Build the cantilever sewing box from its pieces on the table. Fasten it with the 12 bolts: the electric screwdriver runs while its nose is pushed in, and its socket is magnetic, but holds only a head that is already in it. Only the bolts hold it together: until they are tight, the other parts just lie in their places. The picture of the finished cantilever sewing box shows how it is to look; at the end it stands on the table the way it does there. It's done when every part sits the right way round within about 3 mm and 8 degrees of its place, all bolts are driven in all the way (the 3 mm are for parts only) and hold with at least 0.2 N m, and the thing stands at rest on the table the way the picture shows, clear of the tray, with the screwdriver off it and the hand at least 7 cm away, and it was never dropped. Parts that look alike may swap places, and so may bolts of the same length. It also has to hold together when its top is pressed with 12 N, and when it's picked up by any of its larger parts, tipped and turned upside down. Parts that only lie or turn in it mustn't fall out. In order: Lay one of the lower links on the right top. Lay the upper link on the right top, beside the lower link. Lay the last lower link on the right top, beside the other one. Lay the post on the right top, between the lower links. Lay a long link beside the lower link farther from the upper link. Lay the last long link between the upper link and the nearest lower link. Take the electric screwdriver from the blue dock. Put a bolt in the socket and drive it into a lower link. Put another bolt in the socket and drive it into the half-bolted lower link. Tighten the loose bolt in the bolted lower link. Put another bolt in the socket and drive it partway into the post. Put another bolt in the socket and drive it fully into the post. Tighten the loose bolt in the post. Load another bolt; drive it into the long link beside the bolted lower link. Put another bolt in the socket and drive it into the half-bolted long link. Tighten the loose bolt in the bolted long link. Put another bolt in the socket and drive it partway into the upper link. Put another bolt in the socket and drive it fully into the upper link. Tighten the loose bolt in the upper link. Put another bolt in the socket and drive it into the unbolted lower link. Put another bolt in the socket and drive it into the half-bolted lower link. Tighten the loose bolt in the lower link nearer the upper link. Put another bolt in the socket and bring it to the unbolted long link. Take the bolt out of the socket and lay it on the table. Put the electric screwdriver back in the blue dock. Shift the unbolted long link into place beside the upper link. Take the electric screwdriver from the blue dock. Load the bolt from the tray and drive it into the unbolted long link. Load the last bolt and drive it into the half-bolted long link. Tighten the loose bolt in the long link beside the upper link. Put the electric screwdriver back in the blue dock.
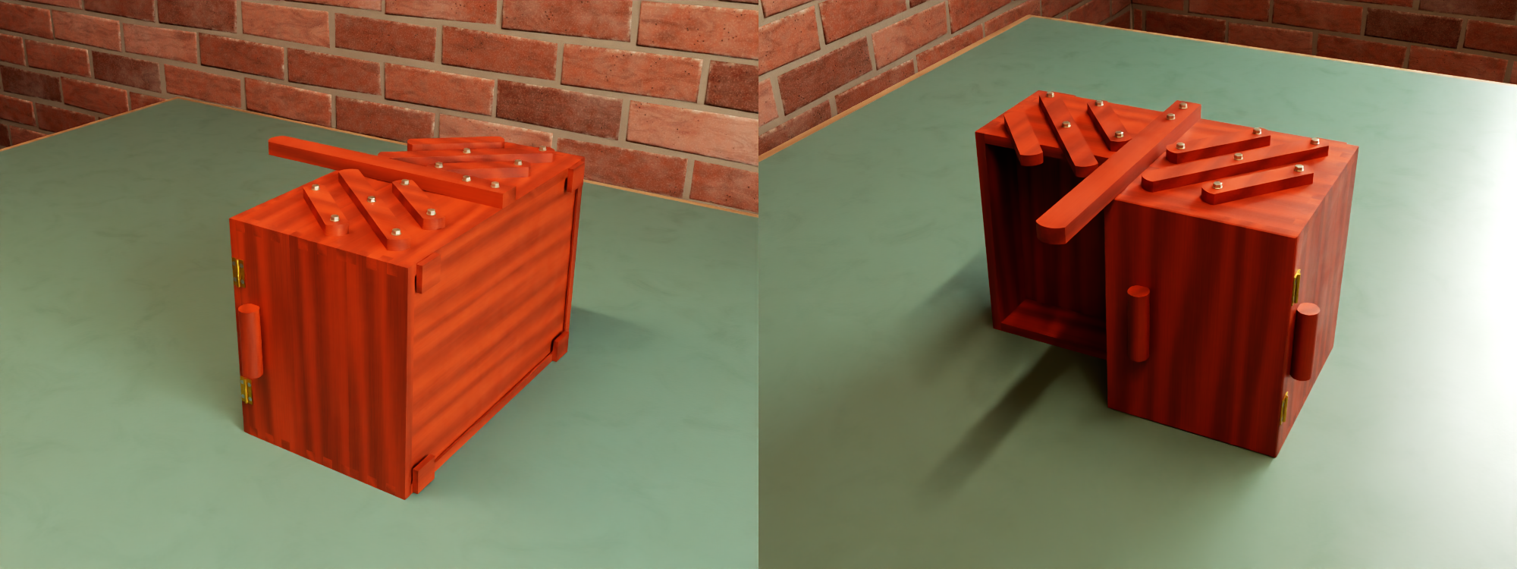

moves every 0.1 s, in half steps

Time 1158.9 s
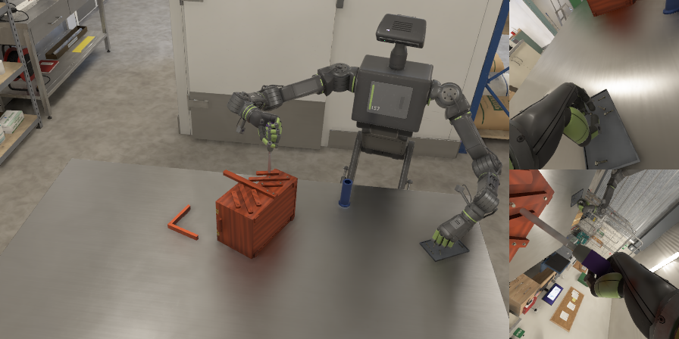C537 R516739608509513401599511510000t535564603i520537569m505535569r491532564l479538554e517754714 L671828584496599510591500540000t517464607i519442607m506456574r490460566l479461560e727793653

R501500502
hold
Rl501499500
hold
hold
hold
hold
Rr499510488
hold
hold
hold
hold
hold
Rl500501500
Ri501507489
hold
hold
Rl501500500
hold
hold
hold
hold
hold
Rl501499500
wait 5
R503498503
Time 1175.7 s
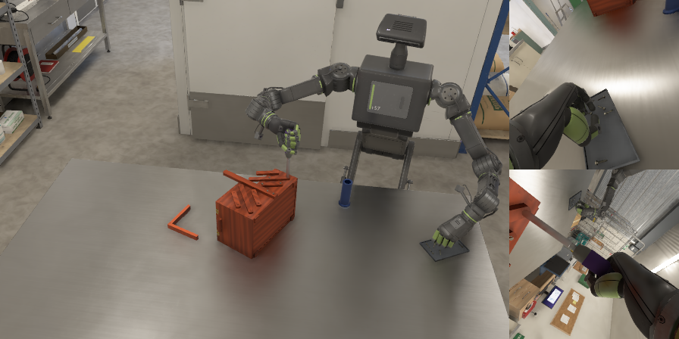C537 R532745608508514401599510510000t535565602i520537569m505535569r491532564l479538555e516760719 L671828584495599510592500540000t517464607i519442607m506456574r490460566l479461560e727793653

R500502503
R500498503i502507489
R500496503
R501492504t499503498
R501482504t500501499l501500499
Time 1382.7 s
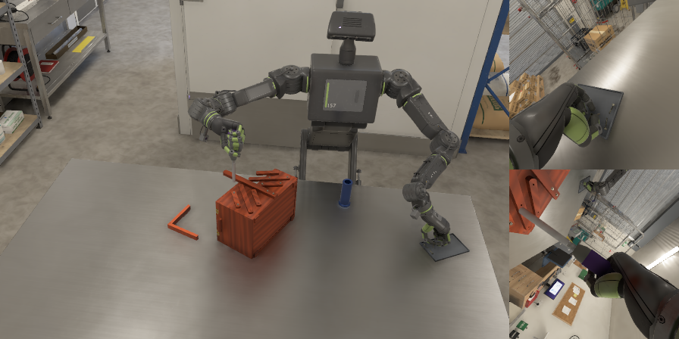C537 R485732585510513401599510511000t535563603i520537569m506536568r491532563l478537555e471750695 L665832585500599489407504537001t518465606i518442608m507457574r490460566l478461560e684774664

L500508500
L501506502
L501504502
L501502502
L503504503
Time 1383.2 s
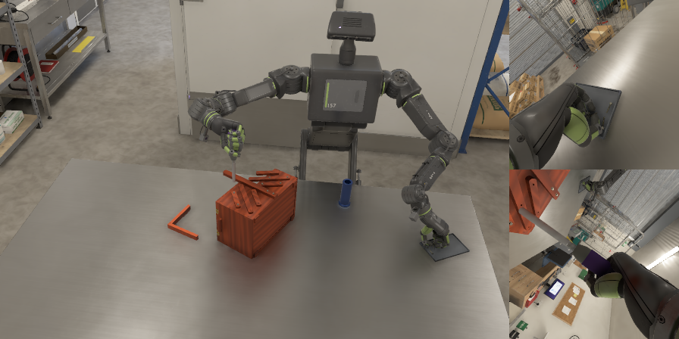C537 R485732585510513401599510511000t535563603i520537569m506536568r491533563l478537555e471750695 L665834585500599489407504537001t518465606i518442608m507457574r490460566l478461560e684775664

hold
L501498502
Lt499500501
hold
L503498503
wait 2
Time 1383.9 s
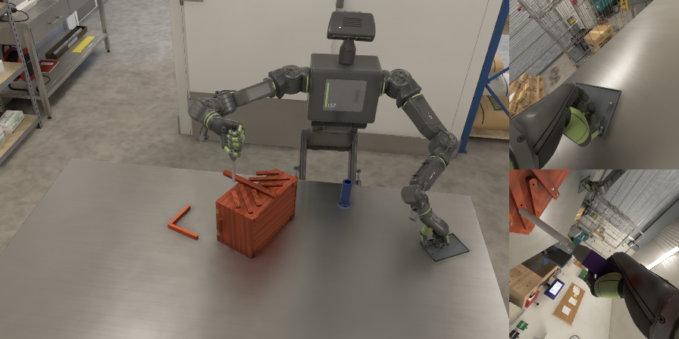C537 R485732585510513401599510511000t535563603i520537569m506536568r491533563l478537555e471750695 L665834585500599489407504537000t517464606i518442608m507457574r490460566l478461560e684775664

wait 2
Ri501507488m499508491
hold
L504500502t500501500
L507502502500498500500t500499500i500502500
Lt500499499i500502499m500500499
Rm500508491 Lt501497498i501504498m500500497r500500498l501500498
L503502503t501494497i501505497r500500497
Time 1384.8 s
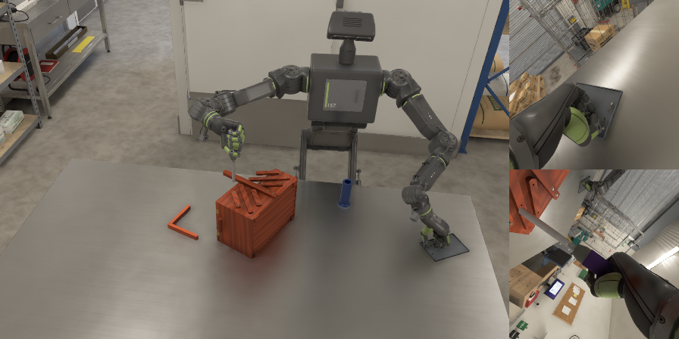C537 R485732585510513401599510511000t535563603i520537569m505536568r491533563l478537555e471750695 L665834585500599489407504536000t518463605i519443607m507457573r490460566l479461559e684775664

Lm500500497l501499497
Lm500500497r500500497l501500497
Rm501508491 Lt500499500i500502500m500500497r500500497
Lt500498500m500500497r500500497l500500498
Lm500500497r500500497l500500498
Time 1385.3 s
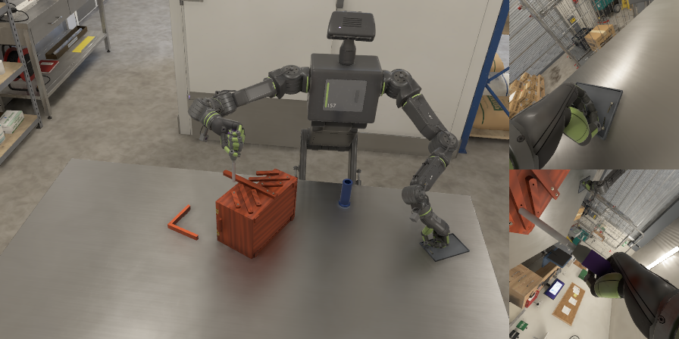C537 R485732585510513401599510511000t535563603i520537569m506536568r491532563l478537555e471750695 L666835585500599489407505536000t518460604i519446606m507456568r490460561l479460555e684775664

Lt500496499i501504499m500500497l500500498
Lm500500497r500499497l500499498
Lm500500497l500499498
Lt500495498i500505498
Lm500499498r499499499l500499499
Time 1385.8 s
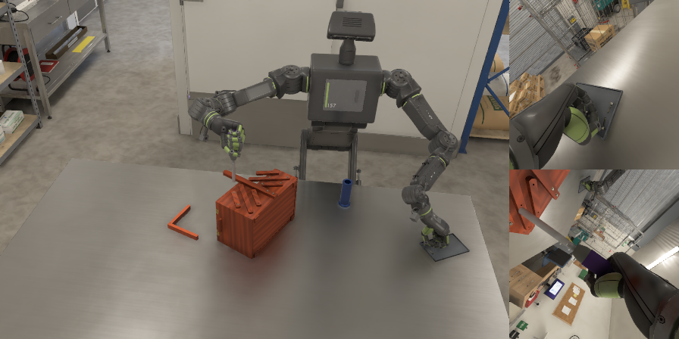C537 R485732585510513401599510511000t535563603i520537569m506536568r491532563l478537555e471750695 L666834585500599489407505536000t518460605i519447607m507456564r491459557l479459552e684775664

Lr499499499l500499499
Ri502507489
Lr500499499
hold
Rm500508492 Lr500499499
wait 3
Ri501507489
Rm499508491
hold
hold
L501498502
Rm500508491 L501492502
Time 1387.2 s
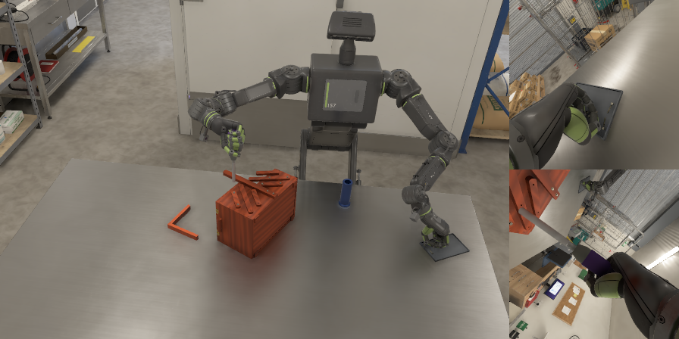C537 R485732585510513401599510511000t535563603i520537569m505536568r491533564l478537555e471750695 L666834585500599489407505536000t518460605i519447607m507455563r490457556l478458551e684775664

L500484500
L501476502500502500500
L501464504502514499500
L500458510502526499500
L499470514503538497500
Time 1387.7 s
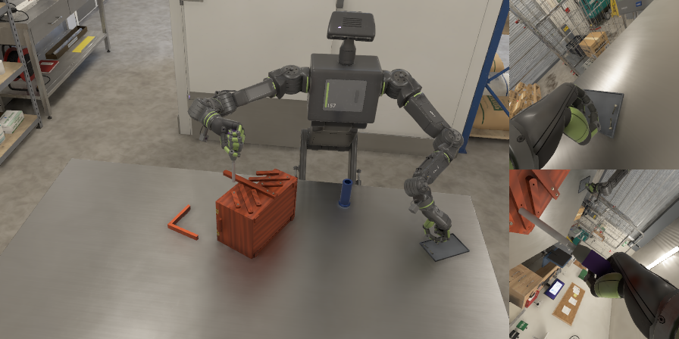C537 R485732585510513401599510511000t535563603i520537569m505536568r491533564l478537555e471750695 L665827586500599489411505545000t518459606i519447607m507455563r490457556l478458551e688772665

L497484518502550496500
Rm501508491 L495494519502556496500
L497496518503556497500e545482530
L497498518505554496500
L497496518503554497500
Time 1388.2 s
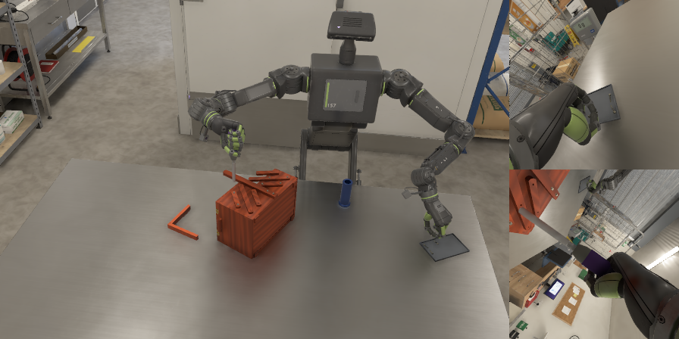C537 R485732585510513401599510511000t535563603i520537569m506536568r491533564l478537555e471750695 L664825590500600492443506582000t518459606i519447607m507455563r490457556l478458551e700768673

Ri501508489 L497498521503556497500
L497498521502556496500
L495500519503554497500
L494500518503554497500
L494498518503554497500e521476516
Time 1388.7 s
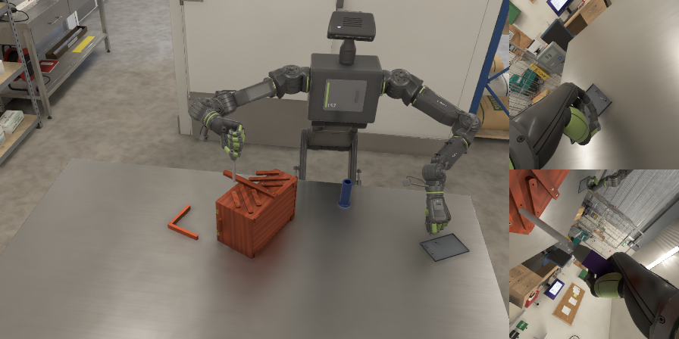C537 R485732585510513401599510511000t535563603i520537569m506536568r491533564l478537555e471750694 L662826596501600496497504600000t518459606i519447607m507455563r490457556l478458551e709764681

L495498519503556497500
Rm500508490 L498498520503556497500
L497500521503556497500
L495500519503556497500
L497498518504556499500
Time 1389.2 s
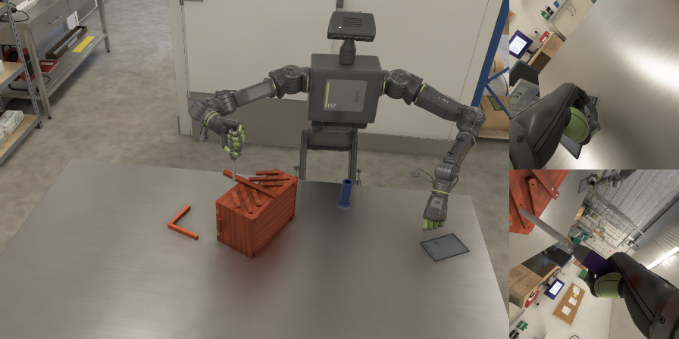C537 R485732585510513401599510511000t535563603i520537569m506536568r491533563l478537555e471750694 L660826601502600499548500588000t518459606i519447607m507455563r490457556l478458551e713759684

L497498518504556499500
L495498519504554499500
L494500521504556499500
Rm499508491 L495500519504558499500
L495498519503558500500
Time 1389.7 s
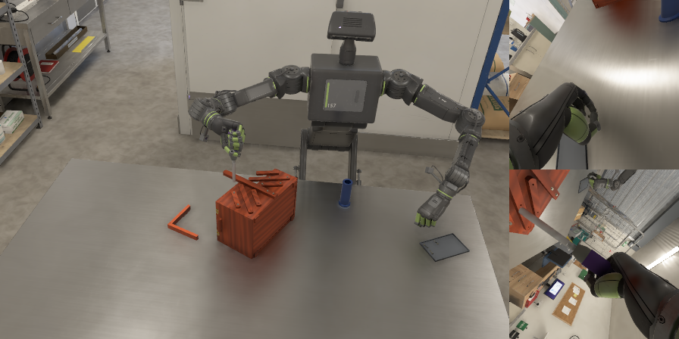C537 R485732585510513401599510511000t535563603i520537569m505536568r491533563l478537555e471750694 L659826606503600501585497552000t518459605i519447607m507455563r490457556l478458551e711760682

L495498519504556502500
L494500521504556502500e477506472
L492500519506556501500
Rm500508491 L494498518506556501500
L496498517506556501500
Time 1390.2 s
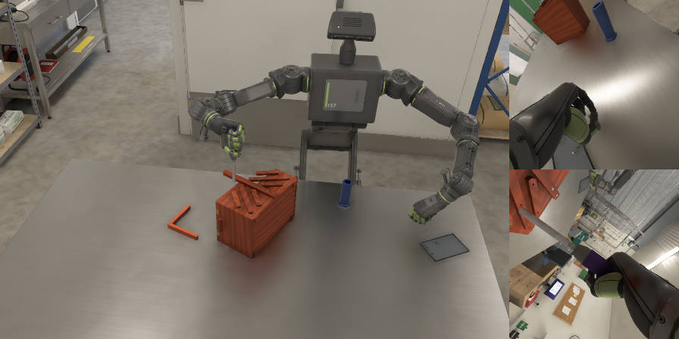C537 R485732585510513401599510511000t535563603i520537569m505536568r491533563l478537555e471750694 L658826610503600504600497508000t518459605i519447607m507455563r490457556l478458551e705762675

L497500518506556501500
Ri501507488 L495500519506554501500
Rm501508491 L495500519506556501500
L497502521506556501500
Rr498511490 L495506519506556501500e460498468
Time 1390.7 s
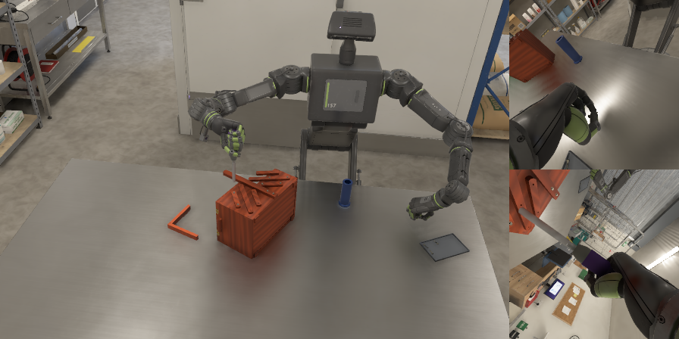C537 R485732585510513401599510511000t535563603i520537569m506536568r491533563l478537555e471750695 L656827615505600507590499457000t518459605i519447607m507455563r490457556l478458551e696764667

L495510519504552499500
L497516515503538500500
Rr499510489 L499524511503524500500
L501528507502512499500
L503524503t501497498i501503497
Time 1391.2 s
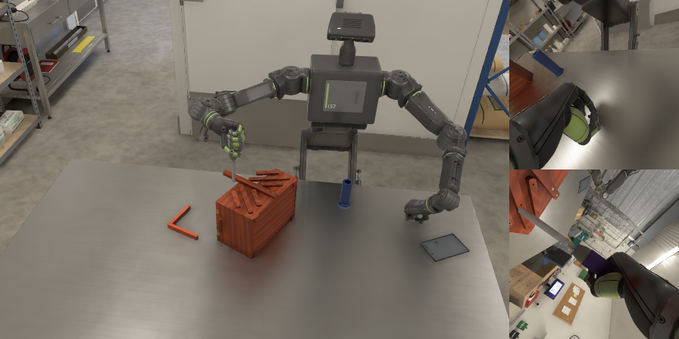C537 R485732585510513401599510511000t535563603i520537569m506536568r490533564l478537555e471750694 L656833618507599508572500431000t518459605i519447607m507455563r490457556l478458551e689765662

L501512502t500499499i500501499
Lt500501500i500499500
L501498502t500504500i500497500
Rm500508490r500510489 Li500496500
Li499496500m500501503r500501502l500501501
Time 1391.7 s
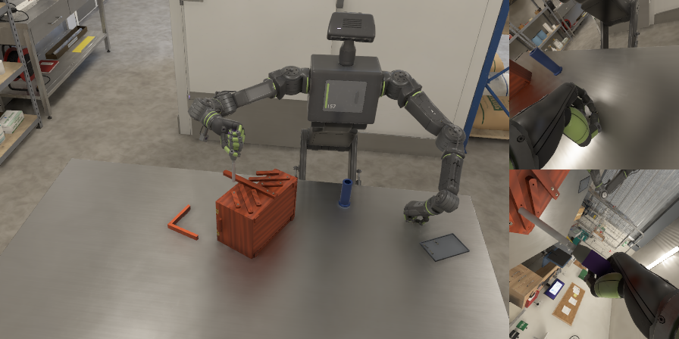C537 R485732585510513401599510511000t535563603i520537569m506536568r491533564l478537555e471751694 L656834618507599508572500431000t518463605i519443607m507455563r490457556l478458551e688766662

Lt499502501m500501507r500501504l500501503
Lt500501501m500502507r500503505l500501503
Lt500501501i500499501m500500506r500501506l501502506
Lm500500502l500500504
Lm500500502r500500504l500500503
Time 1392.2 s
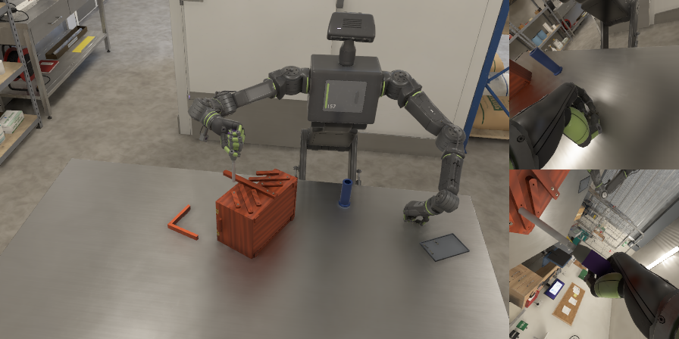C537 R485732585510513401599510511000t535563603i520537569m506536568r491533564l478537555e471751694 L656834618507599508572500431000t518464606i518441608m507457571r490460563l478460557e688766662

Lm499500502l500500502
Rm499508491 Lr500500502l501501502
Lm500500502
Lm500499502r500500501
Rr499510488
hold
Rm500508491
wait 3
Rm501508491 L500496503
L500492503500498500500
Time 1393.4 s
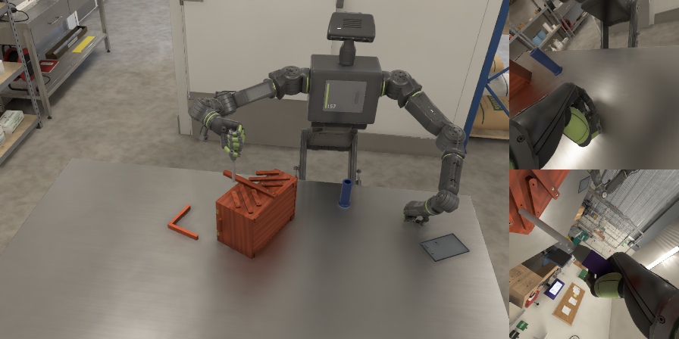C537 R485732585510513401599510511000t535563603i520537569m505536568r491533563l478537555e471751694 L656834618508599508572500431001t518464606i518441608m506456574r490460566l479461559e688766662

L501480502498492501500
L503470503498482501500
Ri502507489 L505474503497460503500
L507484505494438505500e559494547
L508494506495428507500
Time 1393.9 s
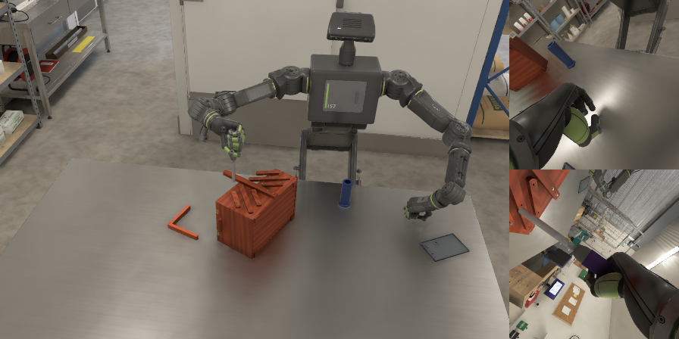C537 R485732585510513401599510511000t535563603i520537569m506536568r491533563l478537555e471750694 L656829618505600507586499448001t518464606i518441608m506456574r490460566l479461559e697764669

L508496506495424507500
L505500506494426505500
L505496506492426506500e558486567
L505498506494426508500
Rm500508491 L507500505495426507500i500501500
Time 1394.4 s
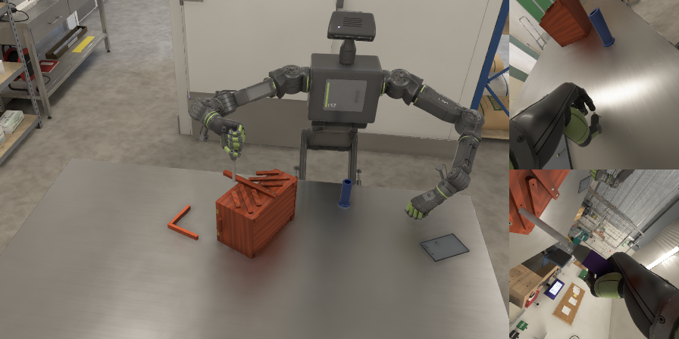C537 R485732585510513401599510511000t535563603i520537569m506536568r491533563l478537555e471750695 L657829619496600501597504522001t518464606i518441608m506456574r490460566l479461559e713762686

Ri501508489 L507500505497426505500
L506500508498428507500
L505498506498434507500
L502498506499442508500
Rm499508490 L501498504499446508500
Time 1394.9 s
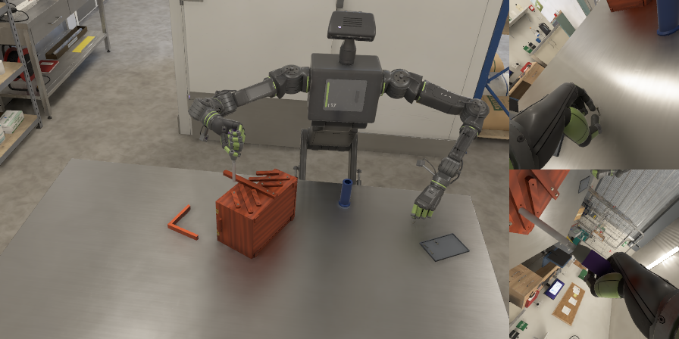C537 R485732585510513401599510511000t535563603i520537569m506536568r491533563l478537555e471750694 L658829620491599495566509575000t518464606i519442608m506456574r490460566l479461559e720757697

L502498506502448509500e507510521
L504498505502446509500e503526523
L505500503502440509500
L505498503502432512500e494536515
Rm500508491 L505496503501428514500
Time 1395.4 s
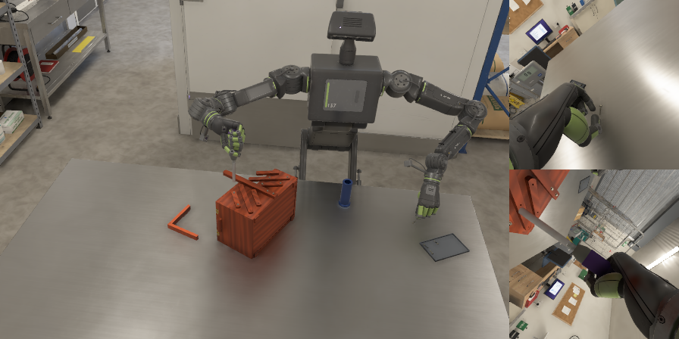C537 R485732585510513401599510511000t535563603i520537569m505536568r491533563l478537555e471750694 L658829621486599491517511598000t518464606i519442608m506456574r490460566l479461559e721763702

L507498505503426516500
L505498503503426516500
L504498505504426515500
L505500506504430515500
Rm501508491r500510489 L504500505505440512500e475536476
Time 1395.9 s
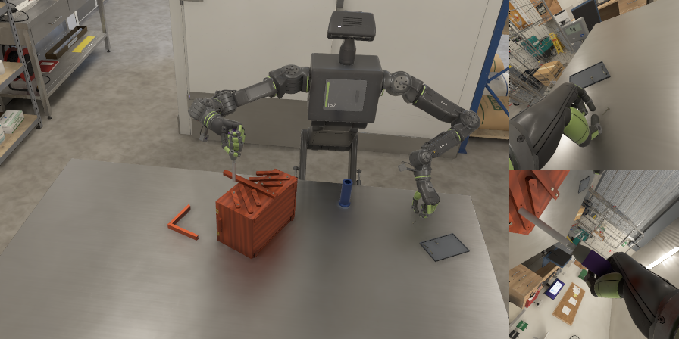C537 R485732585510513401599510511000t535563603i520537569m505536568r491533563l478537555e471750694 L660828621480596482451506587000t518464606i519442608m506456574r490460566l479461559e716774701

L504500505503450510500
L503500503504464507500
L501500504504478505500
L500498503501490502500
hold
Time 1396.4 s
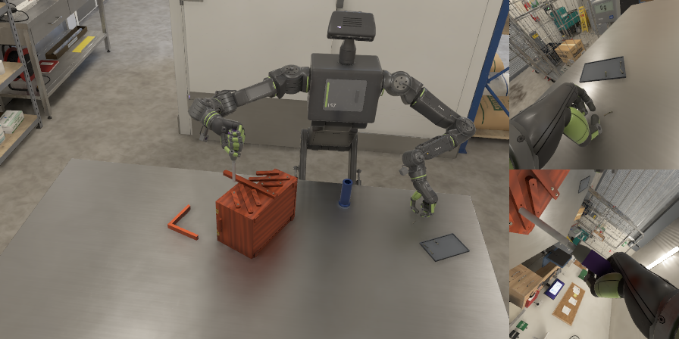C537 R485732585510513401599510511000t535563603i520537569m506536568r491533563l478537555e471750694 L660828622480596479427500569000t518464606i519442608m506456574r490460566l479461559e712779697

Ri501507488m500508491
hold
hold
hold
hold
hold
Rr499510489
Rm499508491
hold
hold
hold
Rm500508491
hold
hold
hold
hold
hold
hold
Rm501508491
hold
hold
hold
hold
Rm500508491
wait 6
Ri501508489
hold
L501500502
L500500500
L499500498
Rm499508491 L497502497
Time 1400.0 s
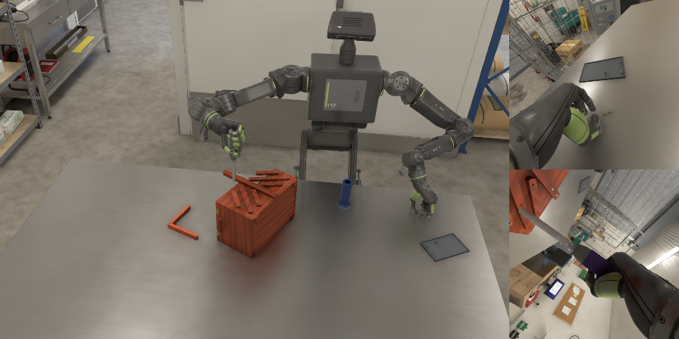C537 R485732585510513401599510511000t535563603i520537569m506536568r491533563l478537555e471750694 L660829621480596479427500569000t518464606i519442608m506456574r490460566l479461559e712779697

L496504495499500498500
L495504497
Rm500508491 L495504497499500498500
L496504495
L495504494497500500500
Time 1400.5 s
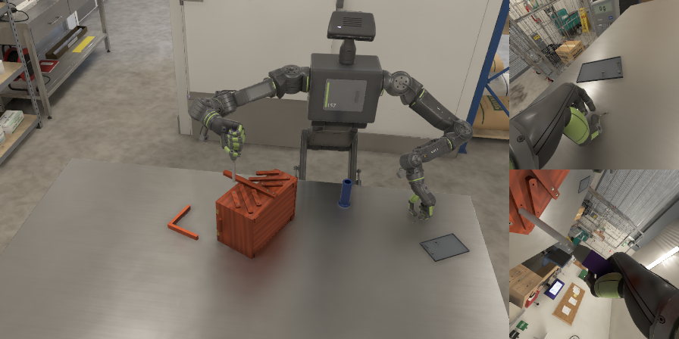C537 R485732585510513401599510511000t535563603i520537569m505536568r491533563l478537555e471750694 L658830620482596478427502569000t518464606i519442608m506456574r490460566l479461559e710781695

L495504494
L495504497499500498500
L495504497497500497500
L495506497
L497508497
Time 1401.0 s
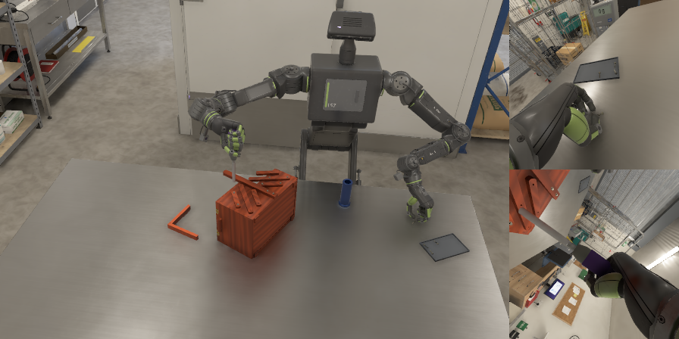C537 R485732585510513401599510511000t535563603i520537569m505536568r491533563l478537555e471750694 L656832618483596476428504569000t518464606i519442608m506456574r490460566l479461559e708784694

L499508498
Rm501508491 L500508500
L501506502
L501504502
L501504502
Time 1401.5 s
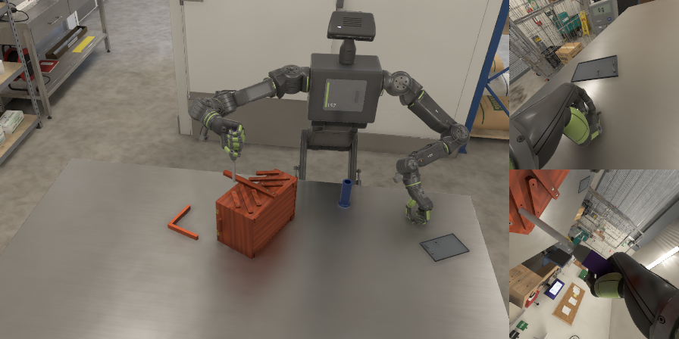C537 R485732585510513401599510511000t535563603i520537569m506536568r491533563l478537555e471750694 L656834617483596476428504569000t518464606i519442608m506456574r490460566l479461559e707785694

L501504502
Ri501507488 L501504502
Rm500508491 L501498502
hold
hold
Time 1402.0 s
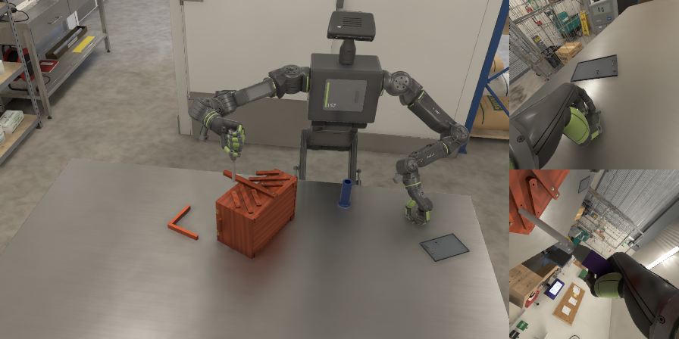C537 R485732585510513401599510511000t535563603i520537569m506536568r491533563l478537555e471750694 L656835617483596476428504569000t518464606i519442608m506456574r490460566l479461559e707785694

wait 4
Rr499510489
hold
hold
L503500503
Rm499508491 L503502503497502500500
Lt500499499i501503498m500500499
Lt500496498i501505497m500500497r500500497l500500498
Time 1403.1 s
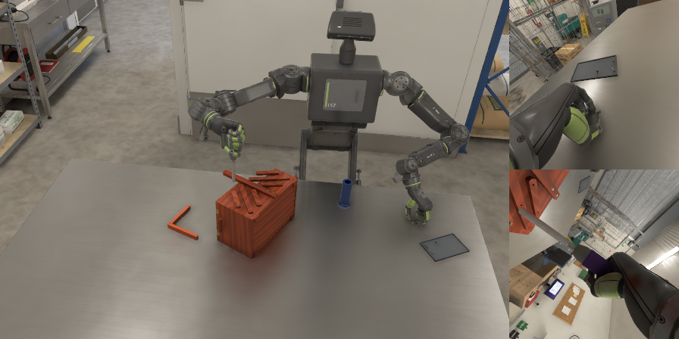C537 R485732585510513401599510511000t535563603i520537569m505536568r491533563l478537555e471750694 L656835618483595475428505569000t518463606i519443607m506456574r490460566l479461559e707785695

Ri502507489 Lt500493497i501508496
Lm500500497r500500497l501500497
Rm500508491 Li500503499m500500497r500500497l501499497
Lt500497499m500500497r500500497
Lt500494497i501506497m500500497r500500497l500500498
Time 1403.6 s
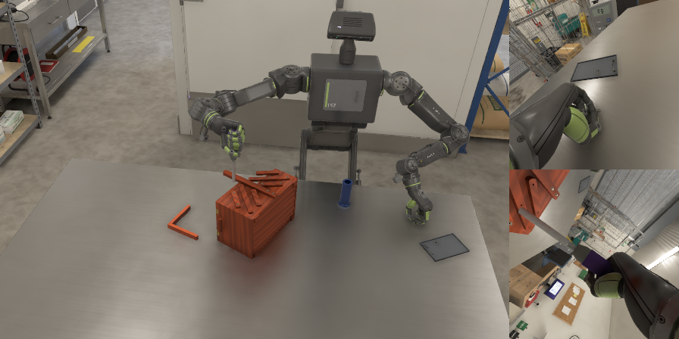C537 R485732585510513401599510511000t535563603i520537569m505536568r491533563l478537555e471750694 L656835618483595475428505569000t518460605i519447606m506456569r490460561l479460555e707785695

L501500502t501491495i502509495m500500497r500500497l500500498
Rm501508491 Lm500500497l500500498
Lt501489494i502510494m500500497r500499498l500499498
Lm500500497r500499498l500499498
Ri501507489
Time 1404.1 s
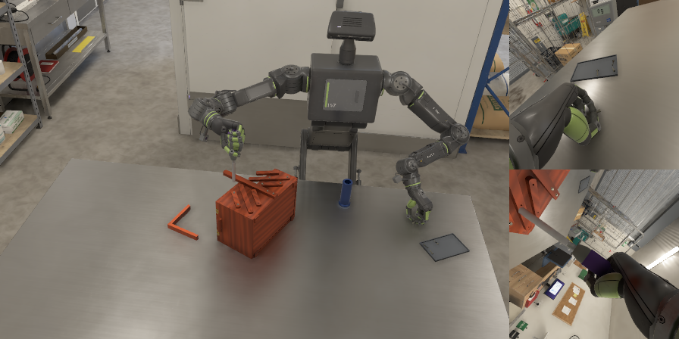C537 R485732585510513401599510511000t535563603i520537569m506536568r491533563l478537555e471750694 L656835618483595475428505569000t518460605i520447606m506456565r490459558l479460552e707785695

Li502511494m500499498r500499499l500499499
hold
Lr499499499l500499499
Lr499499499
Rm500508491 Lr499499499
Lr500498499
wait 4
Rm499508491
hold
hold
hold
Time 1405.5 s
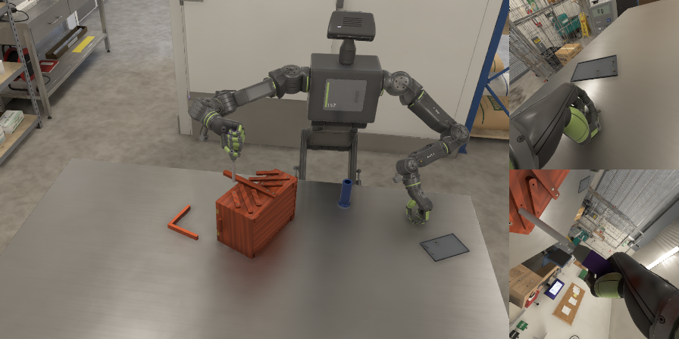C537 R485732585510513401599510511000t535563603i520537569m505536568r491533563l478537555e471750694 L656835618483595475428505569000t518460605i519447607m506455563r490457556l478458551e707785695

Li502511493
R514496504 L501498502
R529496504502498499500m500508491 L501494502
R549498506502496499500i501508489 L501488502
R568498506502494499500 L501482502501500502500
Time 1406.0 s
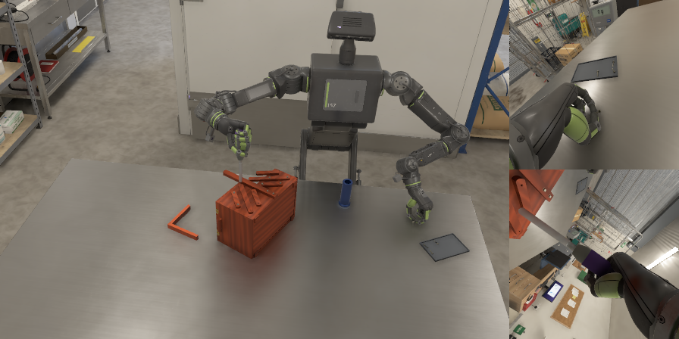C537 R493732585512513402599509513000t535563603i520537569m505536568r491533563l478537555e470751695 L656834618483595476428505569000t518460605i520447607m506455563r490457556l478458551e707784695

R584496508500492497500m501508491 L498468501500504503500
R600494508502490496500 L497448500498508504500
R606496509502490496500 L492448499496518511500
R607498510502490496500 L485458497495528519500
R607498510502492496500 L481468495495534522500
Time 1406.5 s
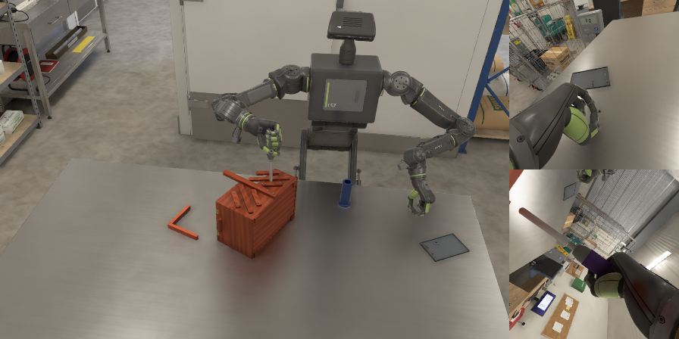C537 R517732586520513403598506521000t535563603i520537569m506536568r491533563l478537555e472753693 L653823617472593477437501578000t518460605i520447607m506455563r490457556l478458551e712778696

R606498509502492496500r500511490 L479472494495536522500
R604496507500490497500 L479474494494536524500
R603498506500490497500 L479476494494536524500
R604498507502490496500r499510489 L479476494494536524500
R604498507502490496500i501507488 L476476494494536524500
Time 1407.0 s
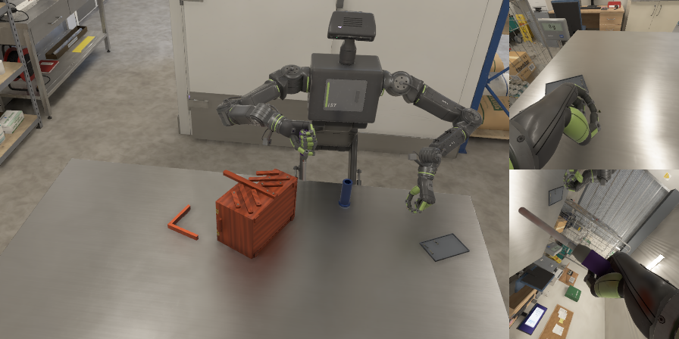C537 R549732588529513405596502529000t535563603i520537569m506536568r491533564l478537555e478754685 L646816615445582488471495595000t518460605i520447607m506455563r490457556l478458551e718770701

R606498509502490496500m500508490 L475476492492534525500t502489494
R603496508502490496500 L474476493493532526500
R603496511502490496500 L472476495493530529500
R601498510501492494500m499508490 L470476491494526534500
R601496510501492494500 L465476490494520536500
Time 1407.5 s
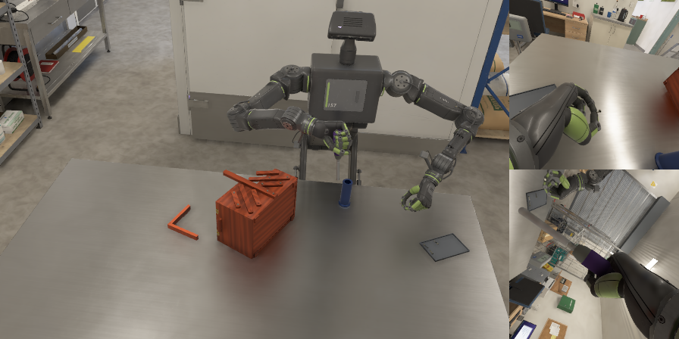C537 R578732589537512408593497537000t535563603i520537569m505536568r491533564l478537555e488753674 L637809613423564502499496600000t518460606i520447607m506455563r490457556l478458551e718767699

R601496510502490496500 L463474489495514538500e478544492
R601494510500490497500 L462478492499506540500
R603498508502490496500r499510488 L462480495502498543500
R603500508502490496500 L462482495503492541500
R599504509502488496500 L461486496505488540500
